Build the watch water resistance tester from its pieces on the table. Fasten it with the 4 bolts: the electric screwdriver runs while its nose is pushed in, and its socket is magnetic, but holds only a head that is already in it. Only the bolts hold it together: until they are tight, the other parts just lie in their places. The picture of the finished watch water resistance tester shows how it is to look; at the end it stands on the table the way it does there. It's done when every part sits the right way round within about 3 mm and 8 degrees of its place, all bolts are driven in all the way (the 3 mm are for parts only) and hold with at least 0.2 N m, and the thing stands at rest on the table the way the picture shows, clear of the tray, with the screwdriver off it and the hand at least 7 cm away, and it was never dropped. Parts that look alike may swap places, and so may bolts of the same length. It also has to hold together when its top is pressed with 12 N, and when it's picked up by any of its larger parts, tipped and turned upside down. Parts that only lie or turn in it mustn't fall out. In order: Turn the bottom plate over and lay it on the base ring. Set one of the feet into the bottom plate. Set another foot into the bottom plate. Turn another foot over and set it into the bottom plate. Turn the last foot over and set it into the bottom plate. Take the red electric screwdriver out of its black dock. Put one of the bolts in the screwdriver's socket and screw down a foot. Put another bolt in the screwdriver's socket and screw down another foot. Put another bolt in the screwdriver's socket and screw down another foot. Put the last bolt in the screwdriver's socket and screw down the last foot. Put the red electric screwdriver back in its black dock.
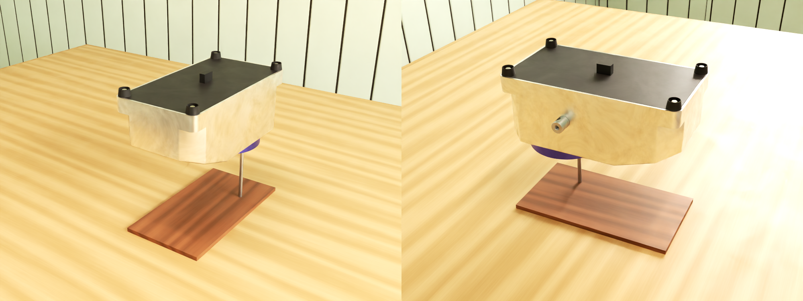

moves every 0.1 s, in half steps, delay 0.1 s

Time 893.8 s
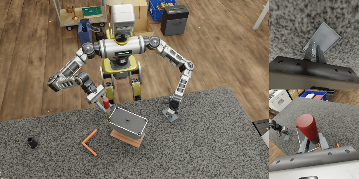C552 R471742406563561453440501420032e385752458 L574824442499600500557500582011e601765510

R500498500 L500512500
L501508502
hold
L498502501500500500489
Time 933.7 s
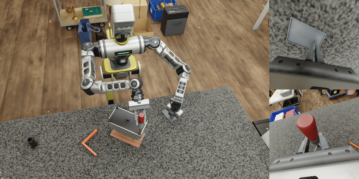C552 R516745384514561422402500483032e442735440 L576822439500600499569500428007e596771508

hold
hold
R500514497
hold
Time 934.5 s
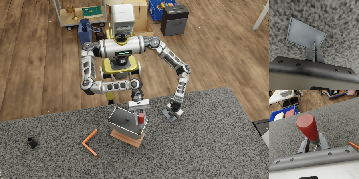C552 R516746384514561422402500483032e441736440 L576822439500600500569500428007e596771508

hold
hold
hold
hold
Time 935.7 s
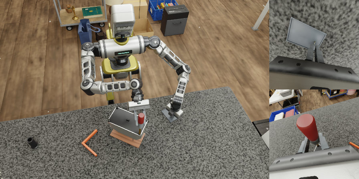C552 R516746384514561422402500483032e441736440 L576822439500600499569500428007e596771508

hold
R500514497
hold
hold
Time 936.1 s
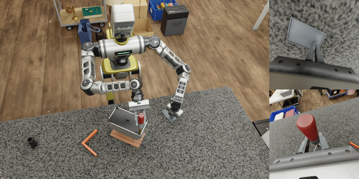C552 R516746384514561422402500483032e441736440 L576822439500600499569500428007e596771508

hold
R500514497
hold
hold
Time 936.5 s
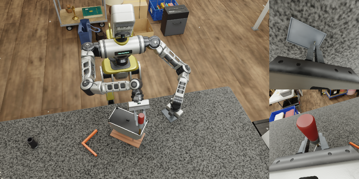C552 R516746384514561422402500483032e441736440 L576822439500600499569500428007e596771508

hold
R500514497
hold
hold
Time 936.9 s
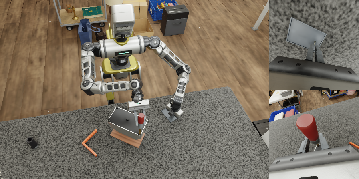C552 R516746384514561422402500483032e441736440 L576822439500600499569500428007e596771508

hold
R500514497
hold
hold
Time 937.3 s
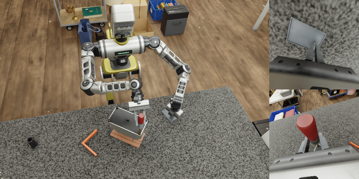C552 R516747384514561422402500483032e441736440 L576822439500600499569500428007e596771508

hold
R500514497
hold
hold
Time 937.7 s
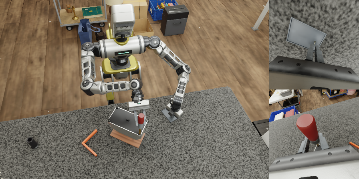C552 R516747384514561422402500483032e441736440 L576822439500600499569500428007e596771508

hold
R500514497
hold
hold
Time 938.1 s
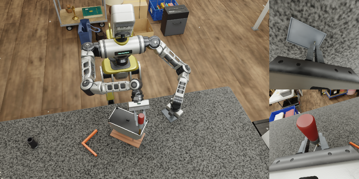C552 R516747384514561422402500483032e441736440 L576822439500600499569500428007e596771508

hold
hold
R500514497
hold
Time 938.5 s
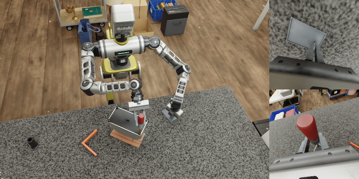C552 R516747384514561422402500482032e441737440 L576822439500600499569500428007e596771508

hold
hold
Re494490499
hold
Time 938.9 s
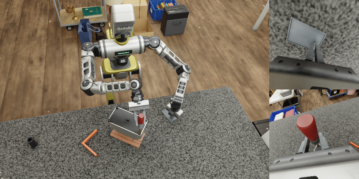C552 R516747384514561422402500483032e441735440 L576822439500600500570500428007e596770508

hold
hold
hold
hold
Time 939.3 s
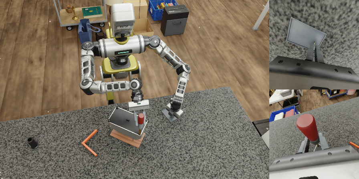C552 R516747384514561422402500483032e440735440 L576822439500600499569500428007e596770508

hold
hold
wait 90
R500506497 L500506500500498500500
R500494497 L500516500500494500500
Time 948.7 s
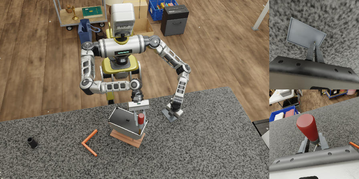C552 R516747384514561422402500483032e440734440 L576822439500600499570500428007e596770508

R500484497 L501520502500494500500
R502476499 L501516502
R501470502 L500508500
L500504500500500500500
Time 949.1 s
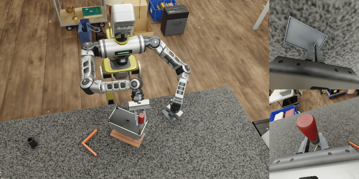C552 R516742384514562422402500483032e441732440 L576826439500600499572500430007e595771509

L500504500501500502493
hold
L500504500500500500500
hold
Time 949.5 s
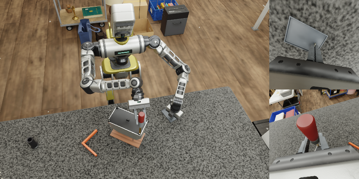C552 R516742384514561422402500483032e441732440 L576826439500600500572500430002e595771509

hold
hold
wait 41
R501484502500498500500 L498492501
R502464503500496500500 L498472501502502499500
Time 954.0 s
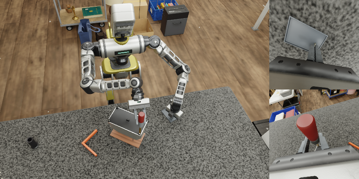C552 R516741384514562423402500482032e441731440 L576825439500600500572500430002e595771509

R505454514499488498500 L500460500502512496500
R509462526499476498500 L498466501505524494500
R513474535500466500500 L496476501509530491500
R516480540500462500500 L496482501507534490500
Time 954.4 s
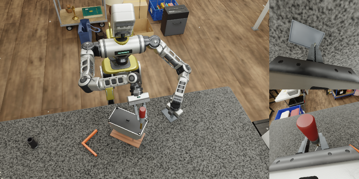C552 R518734389527561426406501467032e438729440 L576818439504600503561500421002e596768506

R517486544500462500500 L496484501507534490500
R517492547500462500500 L496486501507536490500
R517496547500462500500 L494486502506536488500
R515496546500462500500 L496486501503536488500
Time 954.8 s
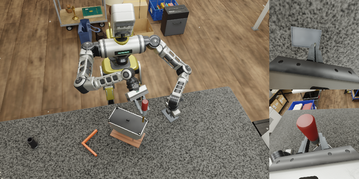C552 R521732399547561436419501441032e432731439 L575815439514599506538500407002e595766502

R514494547500460500500 L494486499503534488500
R514496547500460500500 L493486500503534488500
R515500548500462500500 L492488499502536489500
R515498548499462498500 L493488497502536489500
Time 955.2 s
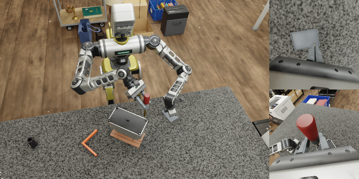C552 R525731409563561452439500420032e428733439 L573812439524597503512500401002e595764501

R515498548500462500500 L493488497501536487500
R513500549500462500500 L492488499500536486500
R513500549500462500500 L493488497498534487500
R512502551500462500500 L492488496499534488500
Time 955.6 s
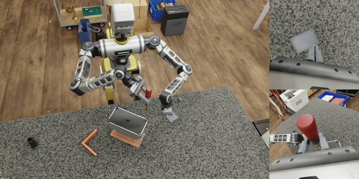C552 R528731419574561472464500407032e426736440 L572809439533594495485500401002e595763500

R512504551502460499500 L489490495497536490500
R512504551502460499500 L489490495496536488500
R512506548500462500500 L489488495496534488500
R511510546500462500500 L489488495495534489500
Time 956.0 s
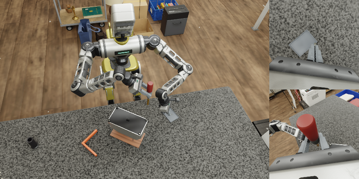C552 R530733430579561494493500400032e427739440 L569807438539591484460501408002e596761500

R508516546500464500500 L488490497493536490500
R508522541499466498500 L487490495492536489500
R505530531500474500500 L487490495492536489500
R502536516500486500500 L487488495493536490500
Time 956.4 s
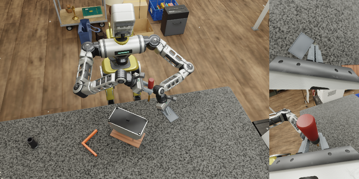C552 R532737439578561513517500401032e429744440 L567805436540586468437500422002e599759502

R500528507 L487488495491536491500
R498512501502498499500 L485488493490534493500
R500500500 L485490493490534493500
L484490494490536493500
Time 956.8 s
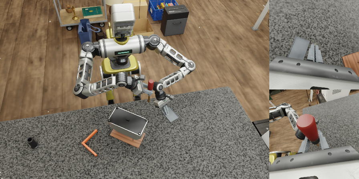C552 R532741439578561516520501402032e429746441 L564802435535581453419500441002e601758506

L485490496490536493500
L483490497488536494500
L482490496488536497500
L482488496488536497500
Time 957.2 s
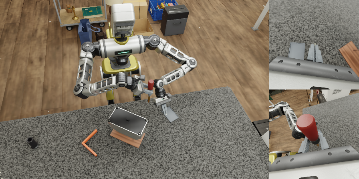C552 R532741439578561516520501402032e429746441 L560800434523575438406500465002e605756512

L482488496488536497500
L480490497488534497500
L480490497487534499500
L480488497487536499500
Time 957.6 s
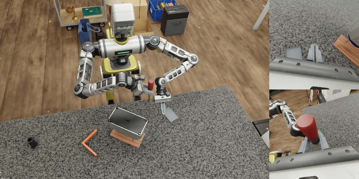C552 R532741439578561516520501402032e429746441 L556798433507568427400500490002e608753518

L480488497487536499500e514476530
L479488498487536502500
L480488497487536502500
L480490500487536502500
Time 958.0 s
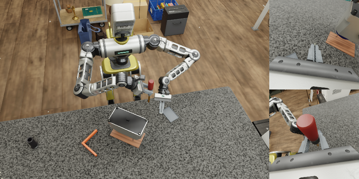C552 R532741439578561516520501402032e429746441 L552795433487561422401501517002e610749525

L480488500488536504500
L481488501489536505500
L480488502489536505500
L478488504489536505500
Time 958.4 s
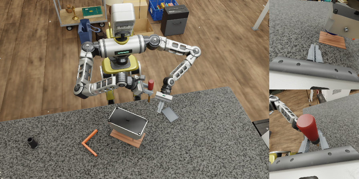C552 R532741439578561516520501402032e429746441 L547793433464554424410500543002e612745529

L481488501489530505500
L486490500492524506500
L487494502493520505500
L487494502495520503500
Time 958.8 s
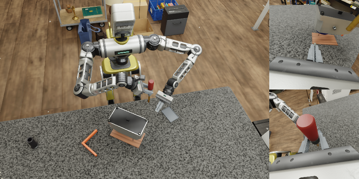C552 R532741439578561516520501402032e429746441 L544791433448547429419500559002e612740527

L480496502496518505500
L486496500495514503500
L501498502e487422455
L510496500499506498500
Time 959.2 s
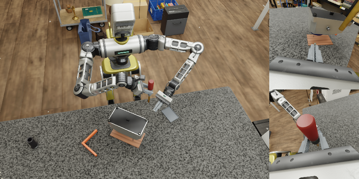C552 R532741439578561516520501402032e429746441 L542790433439543433426500567002e611726518

L503498500497508500500e492474486
L495500503498510501500e497498495
L495498503500510503500
L491492501498512504500e497492490
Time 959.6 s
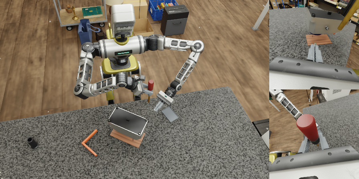C552 R532741439578561516520501402032e429746441 L542789434435542437431501572002e609722516

L487494502495520506500e495500486
L484490504491530509500
L481488508493536510500
L481486508495536511500
